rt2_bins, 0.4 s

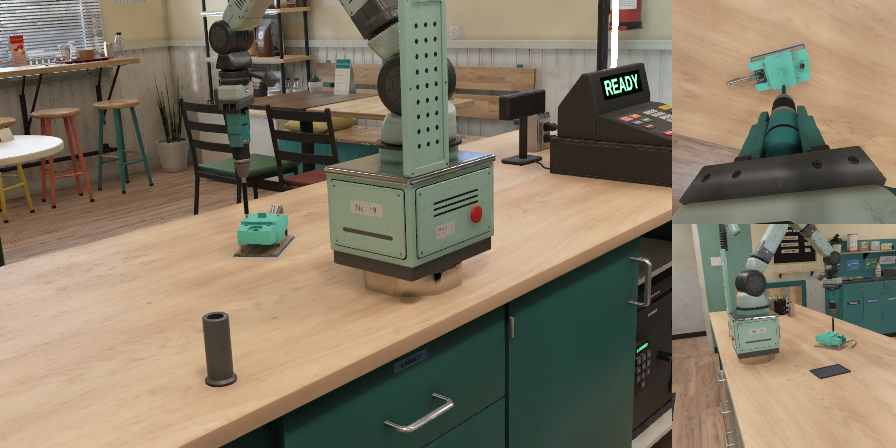R 453 31 247, 0 -1 -100, -50 87 -1, 37. Camera -1038 1251 552, 68 -69 -26, -72 -69 -5

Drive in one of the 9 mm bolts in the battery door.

0 128 129 127 128 128 128 182
